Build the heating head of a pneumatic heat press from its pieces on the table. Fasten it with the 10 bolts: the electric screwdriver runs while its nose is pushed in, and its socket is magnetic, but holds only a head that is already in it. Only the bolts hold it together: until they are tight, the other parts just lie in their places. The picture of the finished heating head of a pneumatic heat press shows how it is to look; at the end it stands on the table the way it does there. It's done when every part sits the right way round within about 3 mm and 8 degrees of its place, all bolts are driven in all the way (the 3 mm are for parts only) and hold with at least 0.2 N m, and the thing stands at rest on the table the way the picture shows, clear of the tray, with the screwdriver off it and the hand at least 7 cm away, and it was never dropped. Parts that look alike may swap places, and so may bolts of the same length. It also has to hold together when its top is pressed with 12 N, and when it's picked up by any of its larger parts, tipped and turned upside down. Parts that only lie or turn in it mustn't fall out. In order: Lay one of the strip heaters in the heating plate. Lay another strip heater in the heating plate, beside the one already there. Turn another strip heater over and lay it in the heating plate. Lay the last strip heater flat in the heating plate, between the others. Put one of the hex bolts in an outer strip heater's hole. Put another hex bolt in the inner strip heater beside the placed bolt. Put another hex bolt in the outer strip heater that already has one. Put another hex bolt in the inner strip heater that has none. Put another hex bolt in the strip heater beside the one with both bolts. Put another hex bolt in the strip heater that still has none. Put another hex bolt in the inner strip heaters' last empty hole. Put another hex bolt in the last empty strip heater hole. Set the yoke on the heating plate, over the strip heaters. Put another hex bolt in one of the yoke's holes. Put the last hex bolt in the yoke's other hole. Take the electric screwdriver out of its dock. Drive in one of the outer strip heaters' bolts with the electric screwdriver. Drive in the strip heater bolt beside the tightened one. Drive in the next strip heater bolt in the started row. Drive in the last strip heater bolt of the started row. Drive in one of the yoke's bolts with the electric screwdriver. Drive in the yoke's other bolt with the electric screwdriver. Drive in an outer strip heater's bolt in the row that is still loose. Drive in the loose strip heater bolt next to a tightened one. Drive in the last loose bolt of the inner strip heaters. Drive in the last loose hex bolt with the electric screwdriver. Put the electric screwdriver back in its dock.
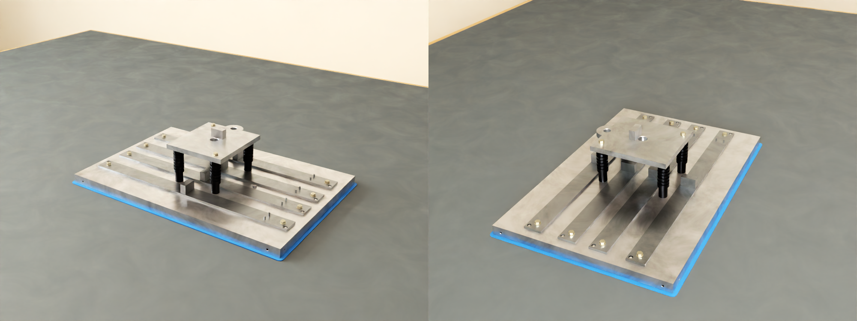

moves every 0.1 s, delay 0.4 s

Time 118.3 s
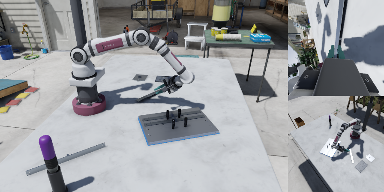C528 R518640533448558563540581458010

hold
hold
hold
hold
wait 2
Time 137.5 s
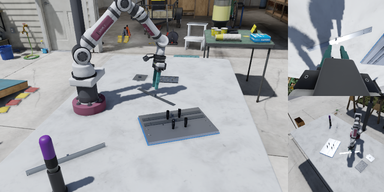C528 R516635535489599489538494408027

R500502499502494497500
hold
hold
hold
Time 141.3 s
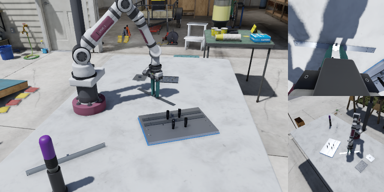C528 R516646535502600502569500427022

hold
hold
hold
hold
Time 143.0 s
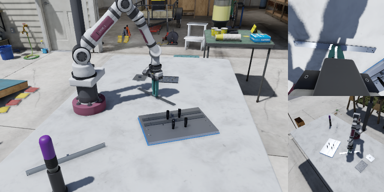C528 R516645535502600502569500427007

R523473466500530500500
R524475462499532500500
R524477459499532499500
R522480456499532499500
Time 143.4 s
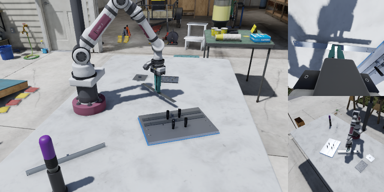C528 R520635529502600501554500416007

R519482455499533500500
R517486454499533500500
R515490453499533499500
R512494451498533499500
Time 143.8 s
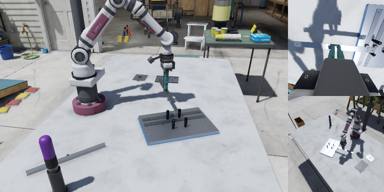C528 R529626515502600501518501402007

R509497450498533500500
R507500449499532500500
R506503447499532499500
R503506446499531499500
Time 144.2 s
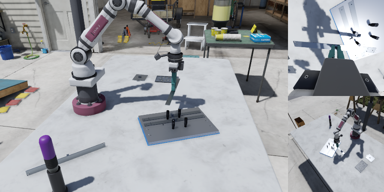C528 R536618492503600500465501406007

R500508447499530499500
R498510451499528500500
R498511458499524500500
R498513469499518499500
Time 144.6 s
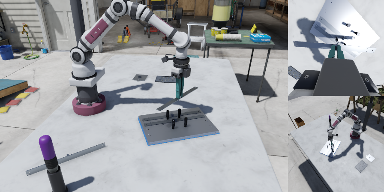C528 R538618474502600498431500428007

R498514480499512499500
R499511489499506500500
R499507495
R500504498
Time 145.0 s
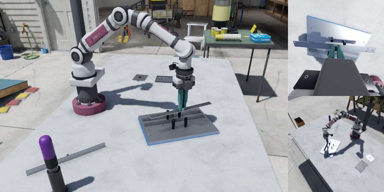C528 R537622451501600498406500466007

R500502500
hold
hold
R500500500500501500500
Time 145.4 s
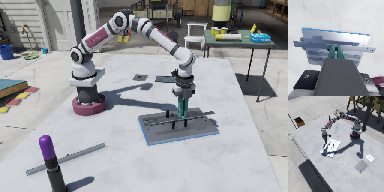C528 R536626446501600497403500477007

hold
hold
hold
hold
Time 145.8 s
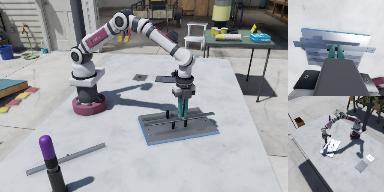C528 R536627445501600497403500477007

hold
R500499500
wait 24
R500502500
R499506500
R499509500
R500510500
R500512500
R500513500
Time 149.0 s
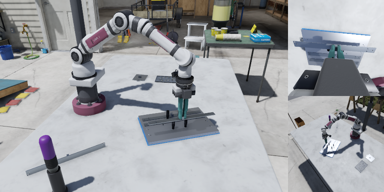C528 R536627445501600497403500478007

R500515500
R500515501
R500514502
R500511502
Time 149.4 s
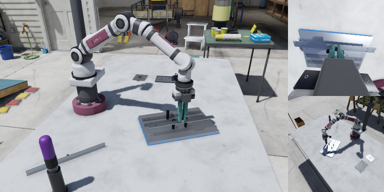C528 R536632445501600497403500478007

R501508501
R500506501
R500504501
R500503501
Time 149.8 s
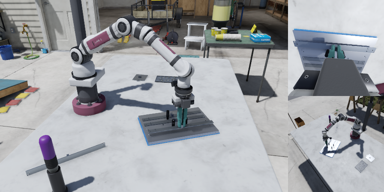C528 R536637446501600497403500478007

R500502500
R500502500
hold
R500501500
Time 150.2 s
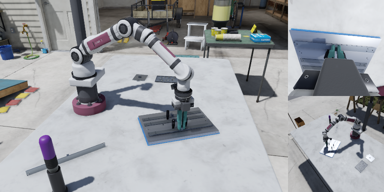C528 R536641446501600497403500478007

hold
R500501500
R500501500
R500502500
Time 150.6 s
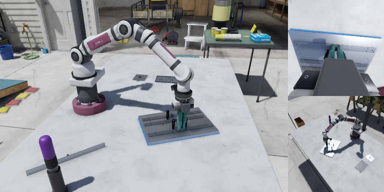C528 R536642446501600497403500478007

hold
hold
hold
hold
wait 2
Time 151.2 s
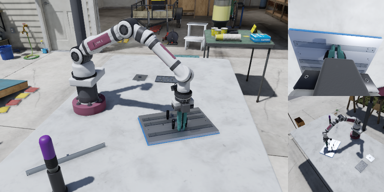C528 R536643446501600497403500478007

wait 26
R500501500500500500515
R500501500500500500508
hold
hold
hold
hold
hold
hold
hold
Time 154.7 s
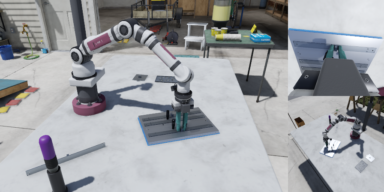C528 R536643446501600497403500478015

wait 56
R500499500
R500496500
R500491500
R500483500
R498478498500501500500
R492476493500503500500
R485479486500505500504
R476486477500509500500
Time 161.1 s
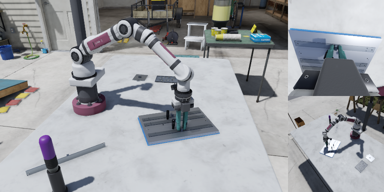C528 R536641446501600497403500478015

R468493472500512500500
R462497468500514499497
R458499467500515499500
R454500469499516499500
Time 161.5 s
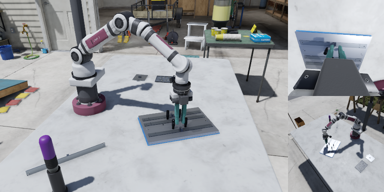C528 R533632443501600496402501482015

R452500471499517499500
R450500473499517500500
R448500476500517500500
R448500478499517499500
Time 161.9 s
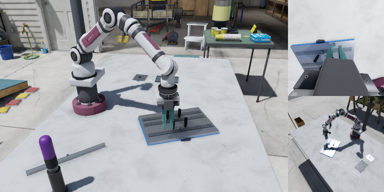C528 R517630431503600497400503501016

R448501481499517499500
R447502485499518500500
R446502487499518500500
R445502490499518500500
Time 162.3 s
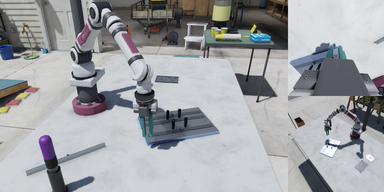C528 R496630420504600495403505525016

R445502492499518500500
R445502496499519500500
R444502500499519499500
R443500504499519499500
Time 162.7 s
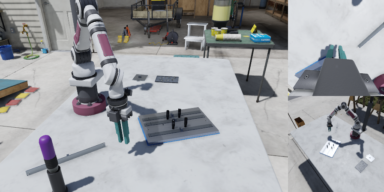C528 R474630413505600493413508548016

R445501506499518500500
R453505506499516501500
R464508506500513501500
R477510504500509501500
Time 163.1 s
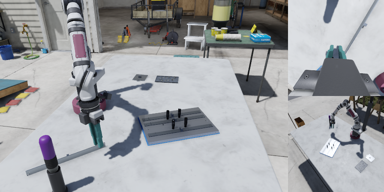C528 R451631412505599491429510570016

R488511502500505501500
R495509501
R498506501
hold
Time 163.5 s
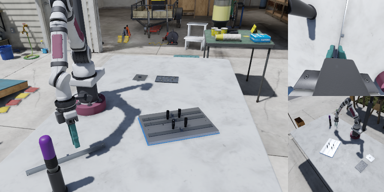C528 R433632414505599488445512583016

hold
hold
hold
hold
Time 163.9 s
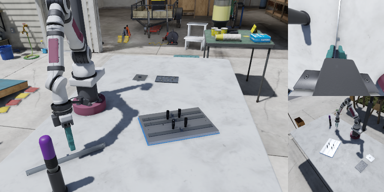C528 R428636416503599488450512586016

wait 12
R500501499
R500504499
R501507500
R501510500
R501511500
R500510500
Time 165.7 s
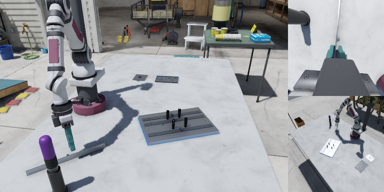C528 R428636415503599488450512586016

R500509499
R500507499
R500505499
R500504500
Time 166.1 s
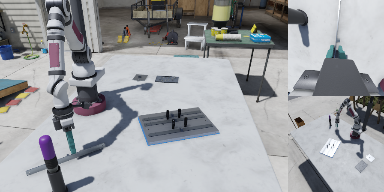C528 R428640415503599488450512586016

hold
R500501500
R500500500500500500484
hold
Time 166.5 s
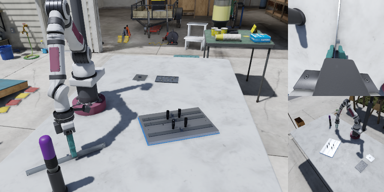C528 R428643415503599488450512586016

hold
hold
hold
hold
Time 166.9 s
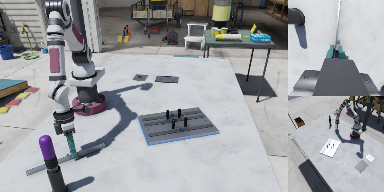C528 R428644415503599488450512586012

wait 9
R500497499
R500494499
R501488502500498501500
R502484506501496503500
R504483512503492507500
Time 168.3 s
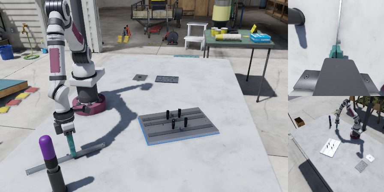C528 R428644415503599488450512586002

R506484518504489510500
R509487524506484514500
R511489527508480517500
R512492525509478519500
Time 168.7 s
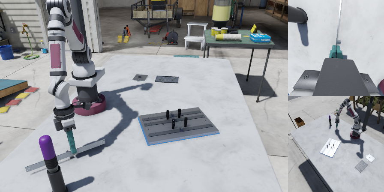C528 R429639416502599489448511585002

R512495522510477519500
R512498516512477519500
R513501509513478520500
R515505501513478520500
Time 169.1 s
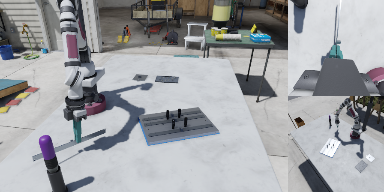C528 R432634423487599493433496574002

R517509495513478519500
R518512491512480518500
R517515488510483516500
R513517489508487512500
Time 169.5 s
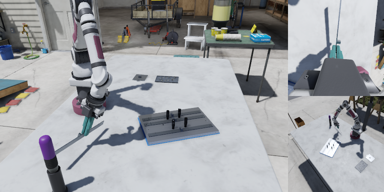C528 R438631430457591500418462542002

R509518492506491508500
R505515495503495504500
R502511498
R500506499
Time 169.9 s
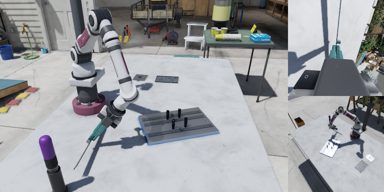C528 R446636427435576499425435510002

R500503500
hold
hold
hold
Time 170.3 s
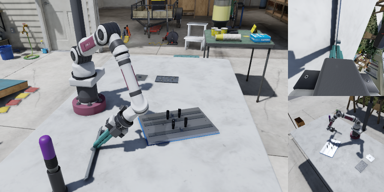C528 R449642424429570497430429499002

hold
hold
R500500500500500500514
R500500500500500500507
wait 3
